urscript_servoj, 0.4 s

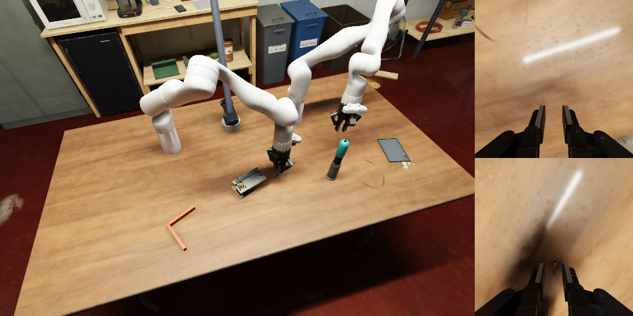R joints 35 55 -38 81 37 57 39, 378 125 52, -1 0 -100, 87 50 -1, 22. L joints -84 57 -95 133 62 71 153, 290 458 116, 0 -1 -100, -32 -95 1, 22. Camera 1001 -186 923, -64 13 -76, 26 96 -5
servoj([0.6101, 0.9630, -0.6626, 1.4081, 0.6421, 0.9896, 0.6738]) # right
rq_move(189) # right
servoj([-1.4680, 0.9962, -1.6582, 2.3273, 1.0758, 1.2387, 2.6652]) # left
rq_move(189) # left

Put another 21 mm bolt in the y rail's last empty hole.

servoj([0.6113, 0.9686, -0.6589, 1.4152, 0.6468, 0.9749, 0.6698]) # right
servoj([-1.5596, 1.0681, -1.5737, 2.1420, 1.1400, 1.3053, 2.7491]) # left
